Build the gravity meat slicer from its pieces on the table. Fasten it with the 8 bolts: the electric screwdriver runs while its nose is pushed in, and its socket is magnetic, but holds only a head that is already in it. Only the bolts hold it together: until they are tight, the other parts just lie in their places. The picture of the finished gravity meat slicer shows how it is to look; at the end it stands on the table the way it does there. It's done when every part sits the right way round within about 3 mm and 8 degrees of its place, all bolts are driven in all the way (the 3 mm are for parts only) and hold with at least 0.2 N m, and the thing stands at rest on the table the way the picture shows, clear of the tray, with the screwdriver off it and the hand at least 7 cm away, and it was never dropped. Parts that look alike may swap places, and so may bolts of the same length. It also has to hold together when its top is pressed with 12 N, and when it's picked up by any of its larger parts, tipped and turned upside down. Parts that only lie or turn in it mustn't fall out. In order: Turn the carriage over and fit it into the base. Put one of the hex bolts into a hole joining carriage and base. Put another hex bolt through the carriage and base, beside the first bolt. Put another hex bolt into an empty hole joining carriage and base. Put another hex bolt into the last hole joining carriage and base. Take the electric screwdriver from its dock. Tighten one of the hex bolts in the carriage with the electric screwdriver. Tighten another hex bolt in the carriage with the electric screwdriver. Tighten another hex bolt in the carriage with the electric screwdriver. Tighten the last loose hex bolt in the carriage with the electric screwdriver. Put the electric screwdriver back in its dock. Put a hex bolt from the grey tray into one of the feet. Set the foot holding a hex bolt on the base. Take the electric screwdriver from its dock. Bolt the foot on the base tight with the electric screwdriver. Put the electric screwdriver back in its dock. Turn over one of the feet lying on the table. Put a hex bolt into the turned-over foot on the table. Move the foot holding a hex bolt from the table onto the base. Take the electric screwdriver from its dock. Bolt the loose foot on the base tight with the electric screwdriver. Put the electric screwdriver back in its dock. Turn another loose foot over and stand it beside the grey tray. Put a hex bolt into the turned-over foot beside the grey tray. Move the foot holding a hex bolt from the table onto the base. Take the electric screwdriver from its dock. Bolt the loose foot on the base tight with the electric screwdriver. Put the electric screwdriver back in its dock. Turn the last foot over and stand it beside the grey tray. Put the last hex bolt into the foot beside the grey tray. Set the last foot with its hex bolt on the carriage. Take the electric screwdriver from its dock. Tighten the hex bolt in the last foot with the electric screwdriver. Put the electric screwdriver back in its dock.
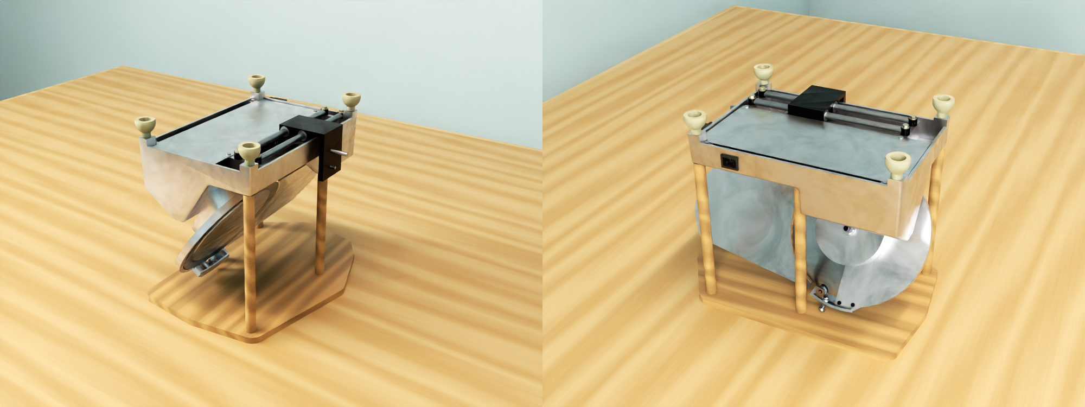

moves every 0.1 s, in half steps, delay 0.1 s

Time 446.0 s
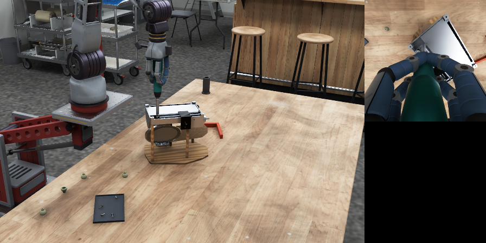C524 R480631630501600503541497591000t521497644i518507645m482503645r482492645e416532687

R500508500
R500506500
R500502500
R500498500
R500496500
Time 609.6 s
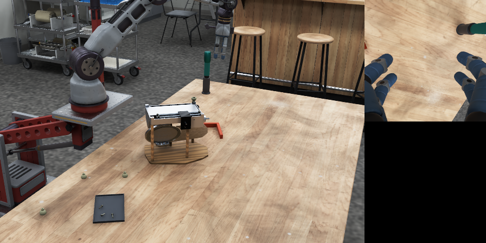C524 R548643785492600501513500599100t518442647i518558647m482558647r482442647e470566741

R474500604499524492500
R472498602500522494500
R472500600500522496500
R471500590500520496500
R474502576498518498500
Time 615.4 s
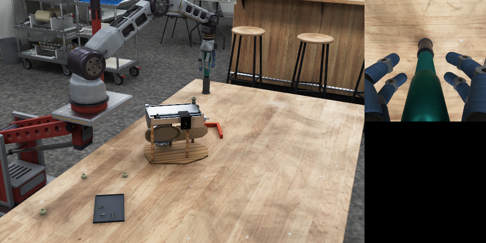C524 R537674822500600500541500591070t519454647i518539646m482539646r482461646e469583762

Rt500499500i500494500m500494500r500506500
Rt500502500i500491499m500491499r500509499
Rt500502500
hold
Rt500503500i500506501m500506501r500494501
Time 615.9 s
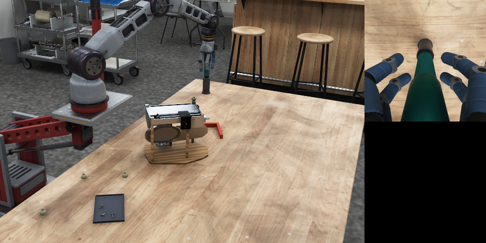C524 R537675822500600500541500591055t518460647i518531646m482531646r482469646e470583762

Ri500507501m500507501r500493501
hold
hold
hold
hold
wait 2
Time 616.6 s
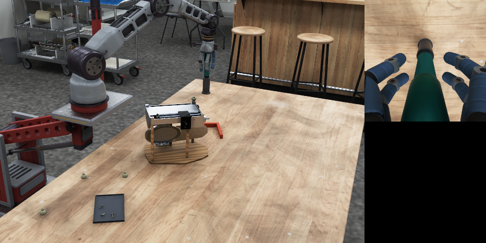C524 R537675822500600500541500591058t518463647i518537647m482537647r482463647e470583762

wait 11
R500502500
hold
R500504500
hold
R500504500
R500504500
R500506500
R500500500
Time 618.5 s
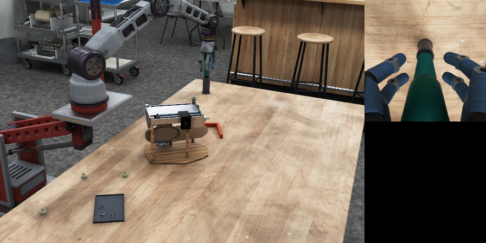C524 R537675822500600500541500591058t518463647i518537647m482537647r482463647e470583763

hold
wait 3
Rt500501500i500499500m500499500r500501500
Rt500504500i500496500m500496500r500504500
Rt500505500i500495500m500495500r500505500
Rt500505500i500495500m500495500r500505500
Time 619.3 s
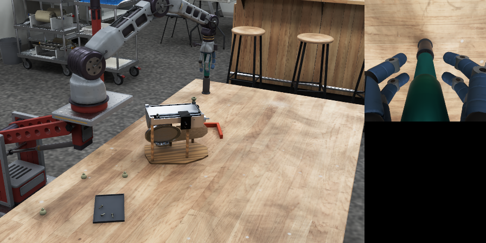C524 R537675822500600500541500591052t518466647i518534647m482534647r482466647e470583763

Rt500505500i500495500m500495500r500505500
Rt500505500i500495500m500495500r500505500
Rt500505500i500495500m500495500r500505500
Rt500505500i500495500m500495500r500505500
Rt500505500i500495500m500495500r500505500
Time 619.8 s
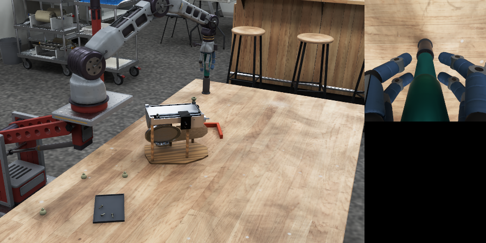C524 R537675822500600500541500591038t518473647i518527647m482527647r482473647e470583763

Rt500505500i500495500m500495500r500505500
Rt500505500i500495500m500495500r500505500
Rt500505500i500495500m500495500r500505500
Rt500505500i500495500m500495500r500505500
Rt500505500i500495500m500495500r500505500
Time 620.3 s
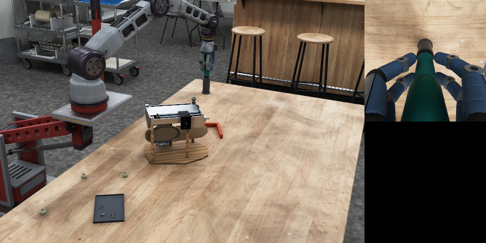C524 R537675822500600500541500591023t518481647i518520647m482520647r482480647e470583763

Rt500505500i500495500m500495500r500505500
Rt500505500i500495500m500495500r500505500
Rt500505500i500495500m500495500r500505500
Rt500505500i500495500m500495500r500505500
Rt500506500i500495500m500495500r500505500
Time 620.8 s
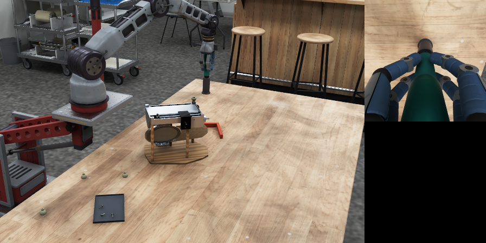C524 R537675822500600500541500591011t519487647i518514647m482514647r482486647e470583763

Rt500506500i500495500m500495500r500505500
Rt500507499i500500499m500494500r500501500
Ri500500499m500493499
Rm500493499
Rt500511495i500486495m500487494r500513495
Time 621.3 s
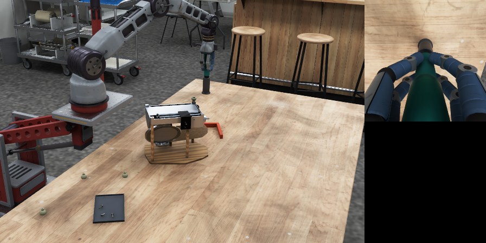C524 R537675822500600500541500591007t519491648i518513647m482511648r482488647e470583763

Rt499520489i500473487m500474485r500526486
Rt499528483i500463478m500463475r500536477
Ri500465478
Rm500466477
hold
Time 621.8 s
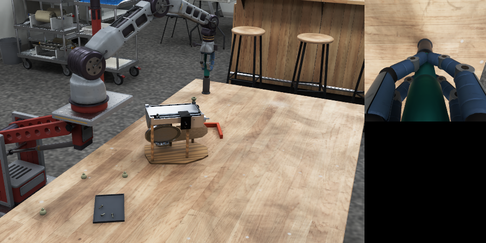C524 R537675822500600500541500591000t520498645i518509646m482507646r482492645e470583763

Ri500466478r500533478
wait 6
R500498500
R500494500
R500488500
R500474500
R500458500
R500440500
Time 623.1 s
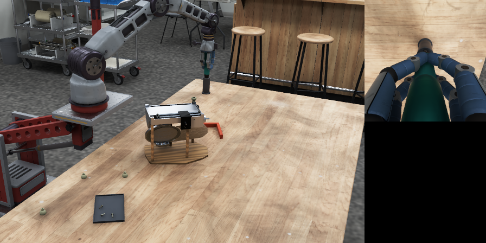C524 R537671822500600500541500591000t520498645i518509646m482507646r482492645e469582762

R500428502
R500420500
R502418496
R505418486500498500500
R512424473500494500500
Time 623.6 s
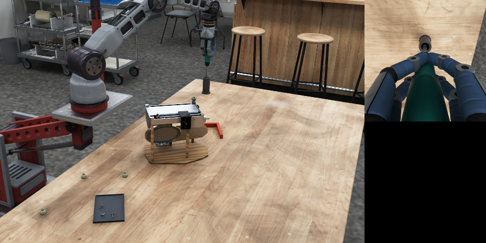C524 R538652821500600500540500591000t520498645i518509646m482507646r482492645e467577759

R517428457500492500500
R523432442500490500500
R530438430498488500500
R534442424498488500500
R536446425500486502500
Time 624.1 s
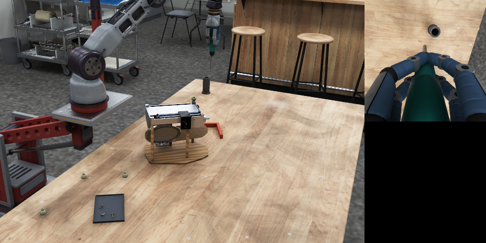C524 R544636807500600500532500595000t520498645i518509646m482507646r482492645e468570751

R536444423500486500500
R538446421500486500500
R536444421500486500500
R536446421500486500500
R533446418498486500500m500467477
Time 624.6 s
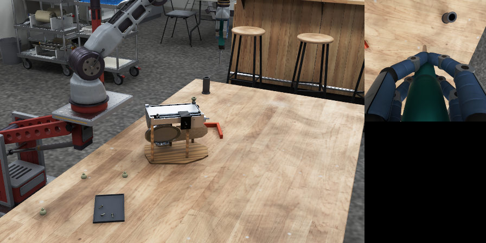C524 R553622787500600501520499598000t520498645i518509646m482507646r482492645e471567741

R531448416498486500500
R525452414500486500500
R515460411500486500500
R505472406500486500500
R500484404498486500500
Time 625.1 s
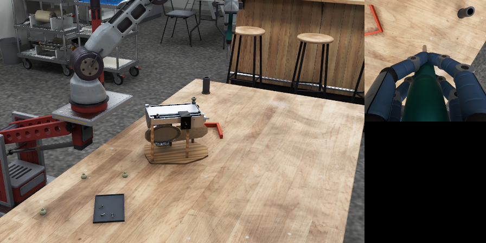C524 R559612765500600500507500600000t520498645i518509646m482506646r482492645e472562730

R496488399498488500500
R490494399500488500500
R486498397500486500500
R482498396500486500500
R484498396498486500500
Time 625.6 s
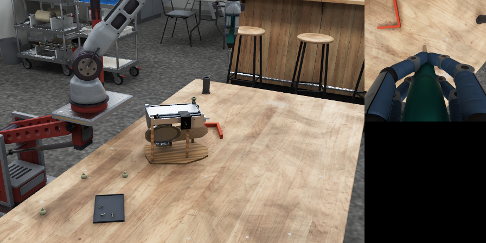C524 R556611739500600500496500600000t520498645i518509646m482506646r482492645e464553717

R486498399498486500500
R486500401500486500500
R480500398500486500500
R474500400500486500500
R466502403498486500500
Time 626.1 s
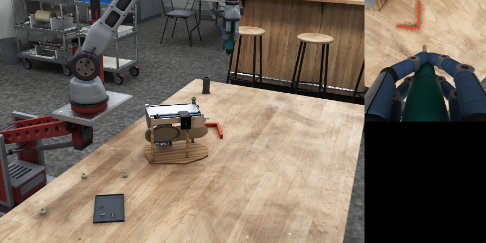C524 R552612715500600500485500599000t520498645i518509646m482506646r482492645e459548708

R457504408498486500500
R447502414498486500500
R440502417500486500500
R436504419500486502500
R434508421500488502500
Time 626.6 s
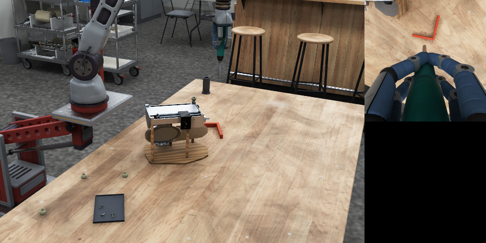C524 R540613693500600500472500596000t520498645i518508646m482506646r482492645e448541699

R434508423498488500500
R436506423498486500500
R438504421500486500500
R442504425500488502500
R447502436500490500500
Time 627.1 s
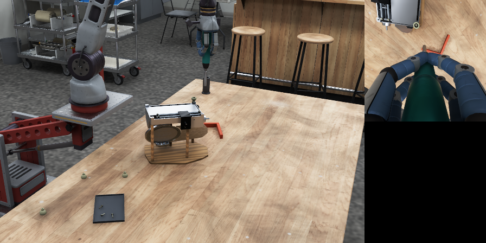C524 R524616673500600501462500592000t520498645i518508646m482506646r482492645e435536694

R460504453498492500500
R472502470498494500500
R485500485
R494498494
R498498498
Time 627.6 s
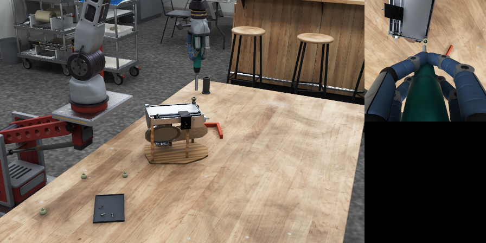C524 R516617663500600500456500590000t520498645i518508646m482506646r482492645e429534692

hold
hold
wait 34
R498502500
R496508500
R492516499
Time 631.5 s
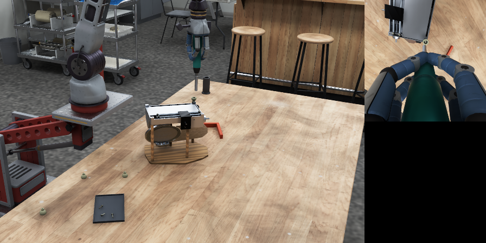C524 R516617663500600500457500590000t520498645i518508646m482506646r482492645e429534692

R490522501
R492524501
R494520502
R498512500
R498506500
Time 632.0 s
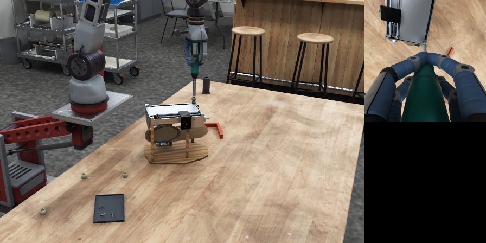C524 R514623664500600500457500590000t520498645i518508646m482506646r482492645e428534692

hold
hold
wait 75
R500500500
R500506500
R500508500
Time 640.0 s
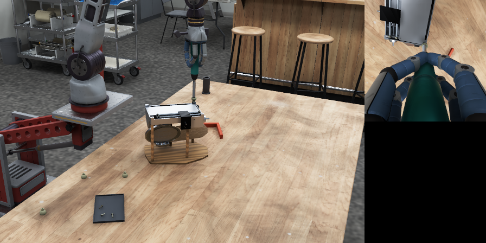C524 R514624663500600500457500590000t520498645i518508646m482506646r482492645e428534692

R500506500
R500504500
R500504502
R500504502
R500506502
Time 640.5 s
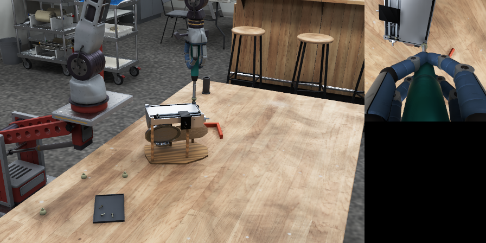C524 R514625663500600499457501590000t520498645i518508645m482506646r482492645e429534692

R500508502
R498508502
R498508500
R498508500
hold
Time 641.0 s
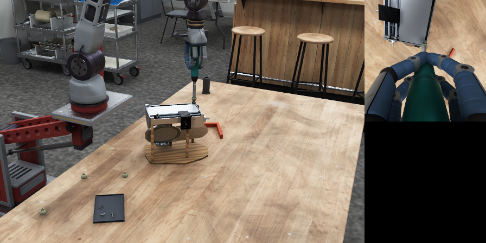C524 R514626664501600499457501590000t520498645i518508645m482506646r482492645e429534692

hold
R500504500
hold
hold
hold
hold
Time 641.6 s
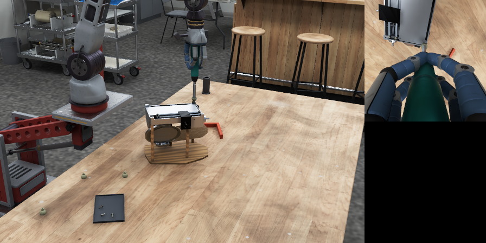C524 R514626663501600499457501590000t520498645i518508645m482506646r482492645e429534692

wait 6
R500502502
hold
R500502500
R498502500
R498500500
hold
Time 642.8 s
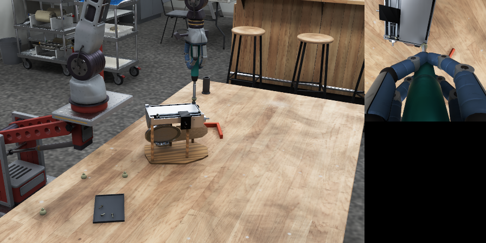C524 R514625664501600499457501590000t520498645i518508645m482505646r482492645e429534692

hold
hold
R500500502
hold
hold
R498498502
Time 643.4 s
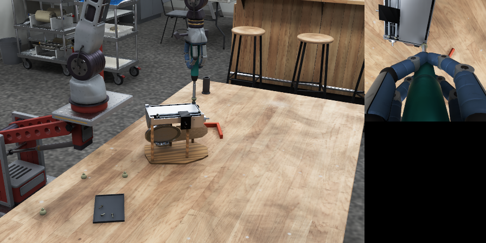C524 R514625664500600499457501590000t520498645i518508645m482506646r482492645e428534692

hold
hold
R500500500
hold
R500500502
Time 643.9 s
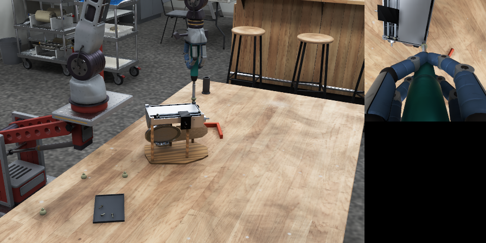C524 R514626664500600500457500590000t520498645i518508646m482506646r482492645e428534692

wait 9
R500498500
hold
hold
R500500498
hold
Rt498521487
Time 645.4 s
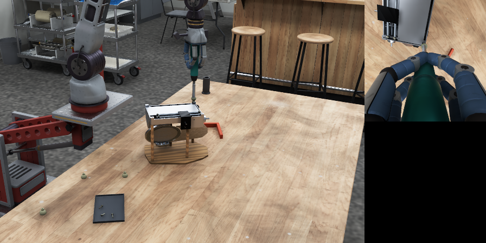C524 R514626664500600500457500590000t520498645i518508646m482506646r482492645e429534692

hold
R502498498
hold
R502500498
hold
hold
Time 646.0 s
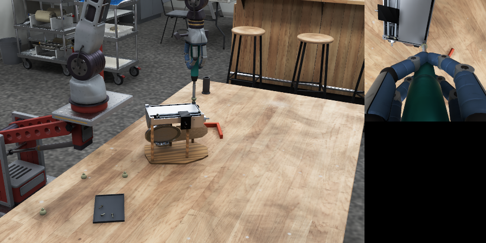C524 R514626664500600500457500590000t521498645i518508646m482506646r482492645e429534692

R500500498
hold
hold
R500500500
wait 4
R500498500
R500496500
R500494500
